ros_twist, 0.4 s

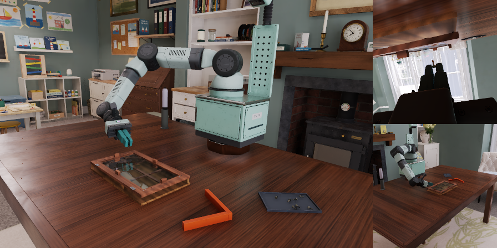R 428 -162 78, 16 93 -34, -99 17 1, 6. Camera 949 649 395, -70 -67 -25, -70 71 3

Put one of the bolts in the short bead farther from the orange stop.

twist: {linear: {x: 0.001, y: -0.009, z: -0.039}, angular: {x: 0.00, y: 0.00, z: 0.00}}
gripper: {position: 0.000}
